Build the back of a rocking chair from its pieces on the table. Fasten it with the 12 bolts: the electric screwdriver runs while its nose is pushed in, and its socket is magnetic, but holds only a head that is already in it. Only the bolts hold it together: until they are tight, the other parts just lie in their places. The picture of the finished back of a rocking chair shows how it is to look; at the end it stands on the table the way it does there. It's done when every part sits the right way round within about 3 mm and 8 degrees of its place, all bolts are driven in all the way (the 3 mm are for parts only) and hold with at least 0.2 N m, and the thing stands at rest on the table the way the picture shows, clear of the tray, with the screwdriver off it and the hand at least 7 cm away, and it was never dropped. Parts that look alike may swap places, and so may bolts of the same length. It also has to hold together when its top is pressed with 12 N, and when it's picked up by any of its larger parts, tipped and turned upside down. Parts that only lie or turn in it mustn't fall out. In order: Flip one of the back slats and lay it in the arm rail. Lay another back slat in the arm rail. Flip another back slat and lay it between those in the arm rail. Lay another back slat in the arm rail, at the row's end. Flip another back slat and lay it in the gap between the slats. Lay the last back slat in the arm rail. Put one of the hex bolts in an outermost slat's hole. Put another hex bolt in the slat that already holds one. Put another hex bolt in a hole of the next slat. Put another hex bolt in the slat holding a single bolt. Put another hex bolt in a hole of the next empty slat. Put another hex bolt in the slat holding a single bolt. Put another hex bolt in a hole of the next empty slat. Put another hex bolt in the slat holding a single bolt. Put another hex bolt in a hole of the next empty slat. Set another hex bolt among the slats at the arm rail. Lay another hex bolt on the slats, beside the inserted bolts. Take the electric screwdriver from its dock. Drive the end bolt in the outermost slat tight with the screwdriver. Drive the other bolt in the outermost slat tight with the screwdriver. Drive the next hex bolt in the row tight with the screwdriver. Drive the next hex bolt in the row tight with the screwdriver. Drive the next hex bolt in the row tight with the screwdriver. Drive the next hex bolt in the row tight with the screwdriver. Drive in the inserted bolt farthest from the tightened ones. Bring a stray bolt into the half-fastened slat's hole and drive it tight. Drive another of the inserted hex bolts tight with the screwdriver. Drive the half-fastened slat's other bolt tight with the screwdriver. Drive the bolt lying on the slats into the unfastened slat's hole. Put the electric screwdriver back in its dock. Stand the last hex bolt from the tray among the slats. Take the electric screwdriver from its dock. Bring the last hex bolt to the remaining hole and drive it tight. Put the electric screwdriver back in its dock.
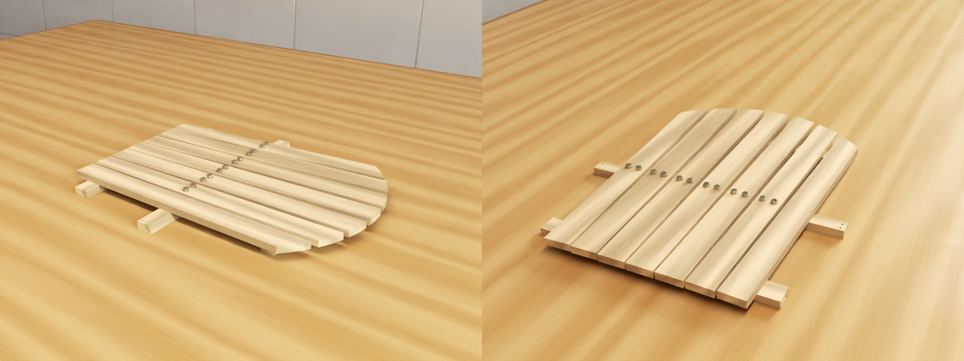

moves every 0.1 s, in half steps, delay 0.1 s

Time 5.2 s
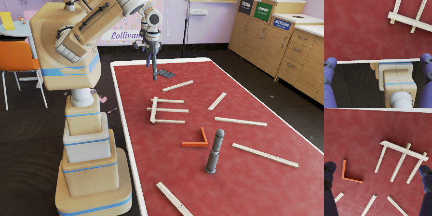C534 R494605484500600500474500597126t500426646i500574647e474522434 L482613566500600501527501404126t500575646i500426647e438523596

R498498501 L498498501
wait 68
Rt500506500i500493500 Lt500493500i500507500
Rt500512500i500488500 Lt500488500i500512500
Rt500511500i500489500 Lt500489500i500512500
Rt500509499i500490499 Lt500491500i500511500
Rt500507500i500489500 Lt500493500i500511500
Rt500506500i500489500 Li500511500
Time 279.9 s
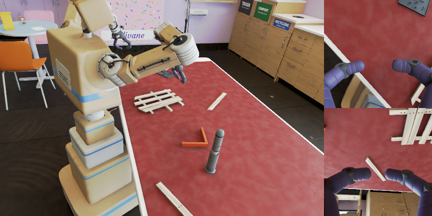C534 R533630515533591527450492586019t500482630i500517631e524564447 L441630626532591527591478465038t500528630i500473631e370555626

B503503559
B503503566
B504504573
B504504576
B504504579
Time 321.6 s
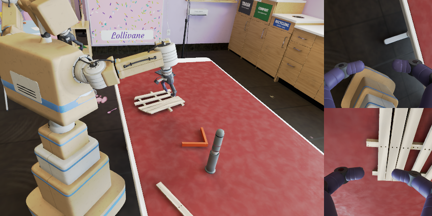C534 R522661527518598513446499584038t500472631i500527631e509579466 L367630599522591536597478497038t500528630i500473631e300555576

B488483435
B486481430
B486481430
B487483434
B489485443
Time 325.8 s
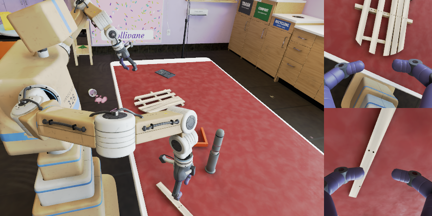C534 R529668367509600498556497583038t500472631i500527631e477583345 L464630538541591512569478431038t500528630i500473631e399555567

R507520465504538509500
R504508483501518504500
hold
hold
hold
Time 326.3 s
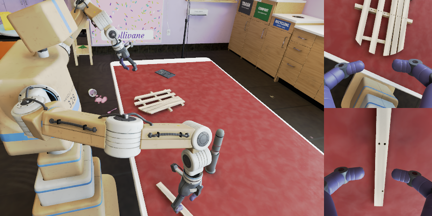C534 R531673359500600500577500563038t500472631i500527631e480588350 L464630538541591512569478431038t500528630i500473631e399555567

hold
R496496501500502500500
hold
hold
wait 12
R498504501
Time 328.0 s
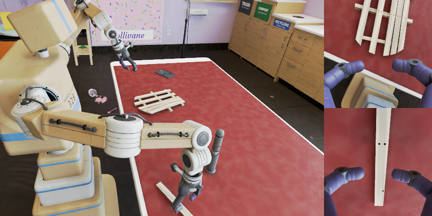C534 R531673359500600500578500563038t500472631i500527631e480588350 L464630538541591512569478431038t500528630i500473631e399555567

R499516504
R498530508500498500500
R498544508
R499550506
R499548506
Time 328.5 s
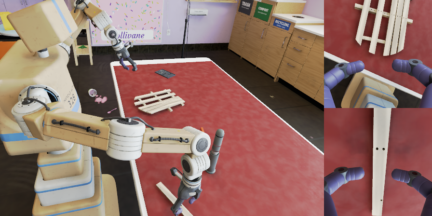C534 R531681360499600500577501563038t500472631i500527631e481592352 L464630538541591512569478431038t500528630i500473631e399555567

R499536504
R500522502
R498510500
hold
hold
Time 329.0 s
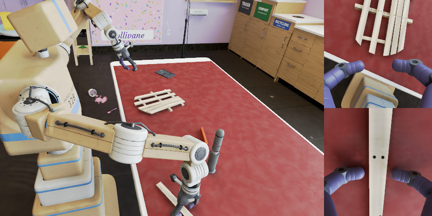C534 R532689361500600500577500563038t500472631i500527631e482598355 L464630538541591512569478431038t500528630i500473631e399555567

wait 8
Rt500503500i500496500
Rt500505500i500495500
Ri500495500
Ri500495500
Rt500502500i500495500
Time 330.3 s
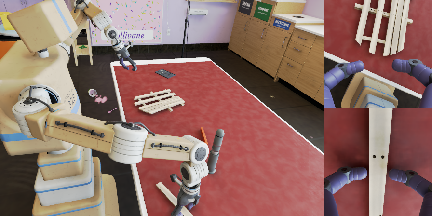C534 R532689361500600500577500563030t500477631i500523631e482598354 L464630538541591512569478431038t500528630i500473631e399555567

Rt500502500i500495500
Rt500503500i500495500
Rt500504500i500495500
Rt500504499i500499499
Rt500501498i500496498
Rt500504496i500491495
Rt500503497
R496498501t500501499i500495498
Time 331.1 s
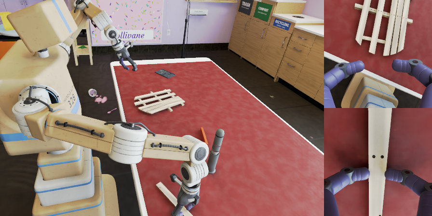C534 R532689361500600500577500564020t500480630i500517631e482598354 L464630538541591512569478431038t500528630i500473631e399555567

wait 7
R496496501
R496494501
R496486501t500503500i500495498
R496470501t500504500i500494498
R496452499t500505499e498468500
R496436499t500506498i500492497
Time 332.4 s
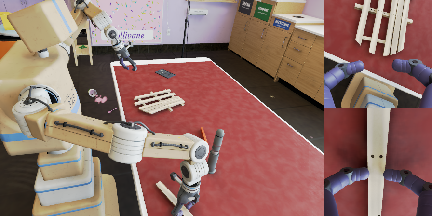C534 R532686361500600500577500564019t500480630i500515630e481597353 L464630538541591512569478431038t500528630i500473631e399555567

R498434500t500507497i500491496
R498442500i500489495
R498458501t500508496i500488494
R496478501
Rt500509495i500487493
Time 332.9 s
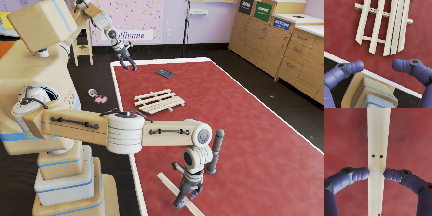C534 R532672361500600500577500564018t500480631i500515631e480588352 L464630538541591512569478431038t500528630i500473631e399555567

Ri500486493
hold
hold
hold
hold
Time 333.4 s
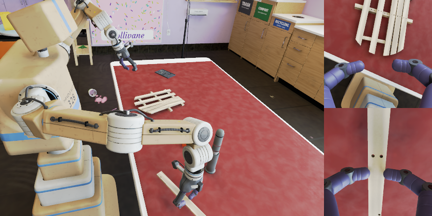C534 R532672361500600500577500564018t500480631i500515631e480587353 L464630538541591512569478431038t500528630i500473631e399555567

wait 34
R495494503500498498500
R490490508500496498500
R484482514501490496500
R478470523502484492500
R472460530502480490500
R465452539502474486500e474462463
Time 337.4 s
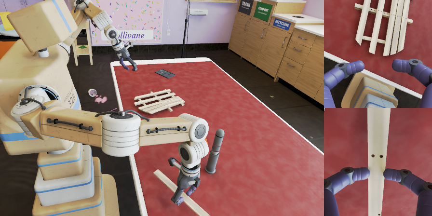C534 R530669364503600501573497569018t500480631i500515631e478585347 L464630538541591512569478431038t500528630i500473631e399555567

R463450542502472486500
R460448545502472486500
R460450545501470488500e478466482
R460450544499470487500
R459450541499472487500
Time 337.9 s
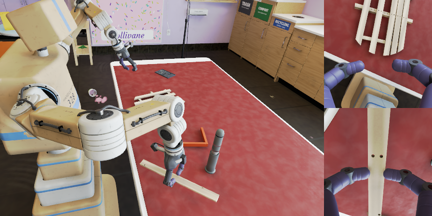C534 R521656375516599504552488585018t500480631i500515631e471576338 L464630537540591512569478431038t500528630i500473631e399554567

R459448541500472485500e482472491
R461450540498472485500e479460501
R461450542496472484500
R458450543496472484500
R460448544495472486500
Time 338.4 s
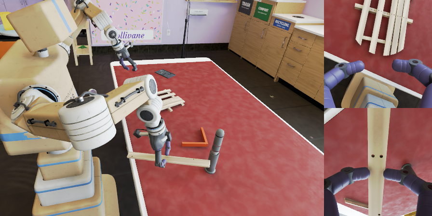C534 R511643386529595507526485595018t500480631i500515631e465567336 L463630538540591512569478431038t500528630i500473631e399555567

R463452540495474486500e488462515
R468456535495476486500e483456518
R474464529497480489500
R480474522496486493500e490474514
R488486514497492495500
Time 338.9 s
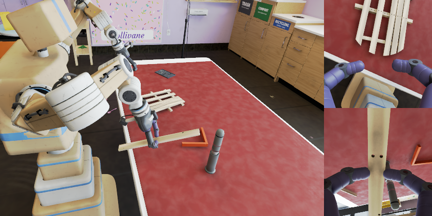C534 R503632396539591511502487599018t500480631i500515631e461557339 L463630538541591512569478431038t500528630i500473631e399555567

R494492507
hold
hold
hold
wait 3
B504506503
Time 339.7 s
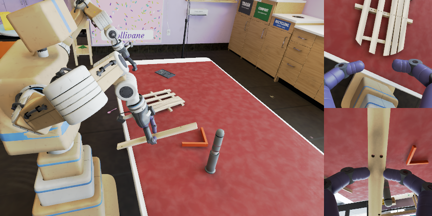C534 R502630398541591511498489599018t500480631i500515631e460555340 L464630538541591512569478431038t500528630i500473631e399555567

B511517509
B518530516
B524541522
B528548525
B529550527
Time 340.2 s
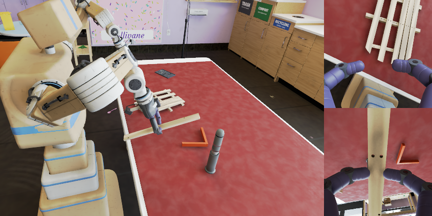C534 R507630416540591513494489599018t500480631i500515631e468555357 L463630554540591513572478434038t500528630i500473631e397555581

B528548526
B525543523
B519532517
B513520511
B507510505
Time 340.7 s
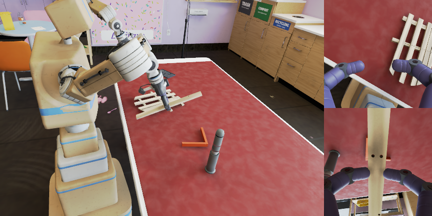C534 R515630453539591516486489598018t500480631i500515631e481555389 L460631587539591516577478440038t500528630i500473631e391555606

B508510506
B516520512
B525531518
B530539522
B534544525
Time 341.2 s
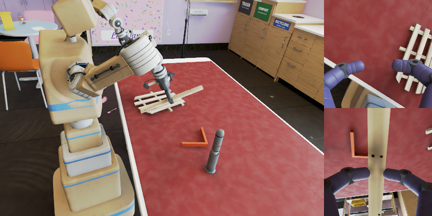C534 R519630468538591518482488598018t500480631i500515631e488555406 L459630600538591519579478443038t500528630i500473631e390555619

B535545525
B533542524
B529536521
B520525515
B511514507
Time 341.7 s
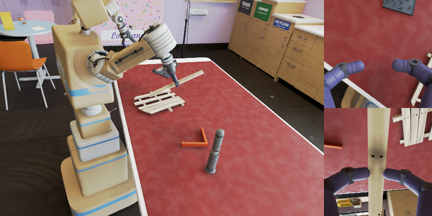C534 R527630508537591521474489596018t500480631i500515631e501555440 L455631633536591521584478450038t500528630i500473631e385555644

hold
hold
hold
hold
hold
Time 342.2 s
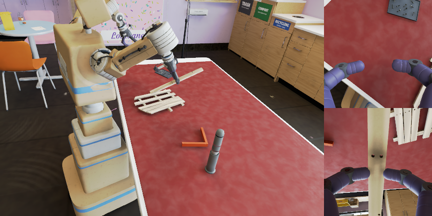C534 R527630512537591521472489595018t500480631i500515631e503555446 L454630637536591522585478451038t500528630i500473631e384555649

hold
hold
hold
hold
hold
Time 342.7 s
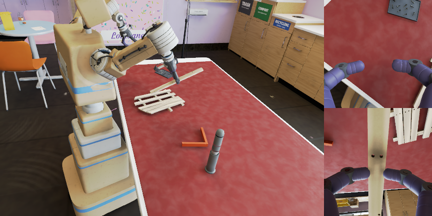C534 R528630513537591521472489595018t500480631i500515631e503555446 L454630637536591522585478451038t500528630i500473631e384555649

hold
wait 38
R498498501 L499498496498500500500
R497502505498498501500 L506502485495504497500
R495508513497496503500 L516510469490508491500
R492516525495494505500 L527518449481512487500
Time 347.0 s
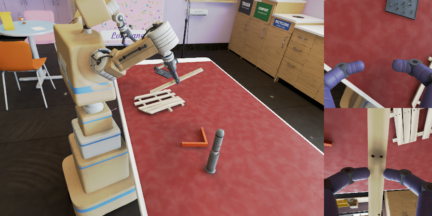C534 R527630513536591521472489595018t500480631i500515631e503555447 L455631636537591520584477451038t500528630i500473631e384555649

R489520534494494507500 L538524433471518482500
R485528542491492510500 L549530420467522477500
R484532546491490512500 L556534411463524474500e513558528
R486532546491490510500 L556536409461524474500
R487532544491490510500 L555534407462524472500
